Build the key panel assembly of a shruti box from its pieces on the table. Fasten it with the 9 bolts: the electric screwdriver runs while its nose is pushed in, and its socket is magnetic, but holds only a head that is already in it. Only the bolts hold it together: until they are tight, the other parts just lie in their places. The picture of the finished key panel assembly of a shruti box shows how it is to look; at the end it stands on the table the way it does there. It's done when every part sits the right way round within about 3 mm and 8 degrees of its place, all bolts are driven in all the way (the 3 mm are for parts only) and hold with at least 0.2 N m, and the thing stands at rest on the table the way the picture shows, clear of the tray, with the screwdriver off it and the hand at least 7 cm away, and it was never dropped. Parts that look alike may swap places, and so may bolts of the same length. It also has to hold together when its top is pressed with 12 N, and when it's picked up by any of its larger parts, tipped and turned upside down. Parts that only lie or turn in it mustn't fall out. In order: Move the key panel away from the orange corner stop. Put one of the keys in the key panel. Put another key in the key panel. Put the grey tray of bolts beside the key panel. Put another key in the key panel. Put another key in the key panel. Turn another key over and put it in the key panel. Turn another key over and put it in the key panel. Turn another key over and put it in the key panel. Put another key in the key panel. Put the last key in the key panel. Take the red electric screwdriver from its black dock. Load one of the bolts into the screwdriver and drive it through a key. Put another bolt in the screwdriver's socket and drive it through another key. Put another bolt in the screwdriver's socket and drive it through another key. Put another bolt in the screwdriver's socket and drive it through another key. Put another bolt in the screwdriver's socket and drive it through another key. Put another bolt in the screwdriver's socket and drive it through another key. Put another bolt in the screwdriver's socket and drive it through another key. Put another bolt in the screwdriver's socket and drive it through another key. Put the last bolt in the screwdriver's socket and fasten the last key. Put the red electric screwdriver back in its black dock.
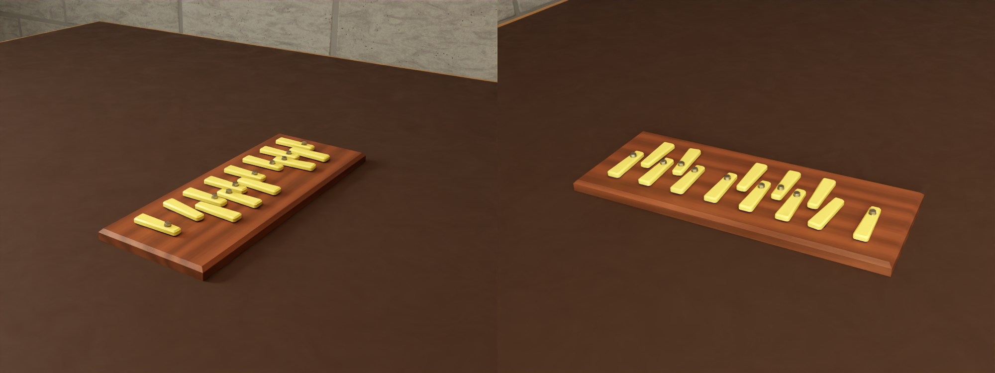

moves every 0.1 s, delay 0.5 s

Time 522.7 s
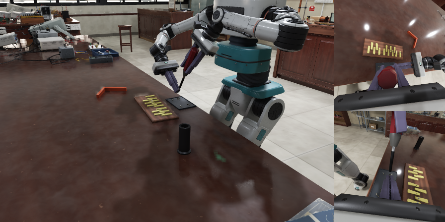C524 R514606549540562433414500449002e501550667 L521575534450583523454452575033e597527457

L500501501
hold
L500500500
L500500501
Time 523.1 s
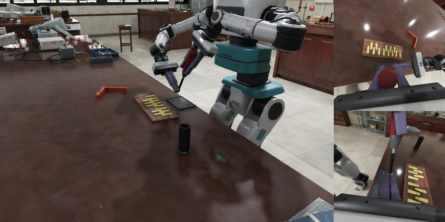C524 R514606550540562433414500449002e501550667 L520576535450583522455452575033e596528457

L499500501
R500499500
hold
hold
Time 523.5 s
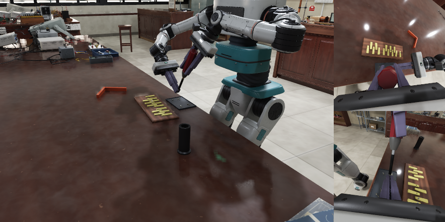C524 R514606549540562433414500449002e501550667 L520577535450583523455452575033e596529458

hold
hold
hold
hold
